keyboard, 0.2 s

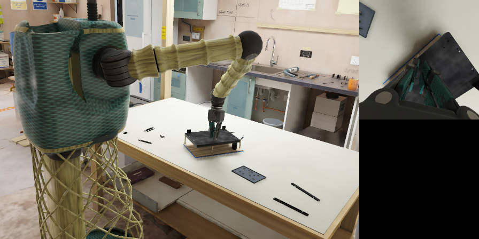R 225 682 1664, -2 100 -3, -80 0 61, 13. Base. Camera 800, 1 34 94, 100 -4 0

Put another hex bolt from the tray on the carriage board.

> d11 f3 s17 k1 q5 j1
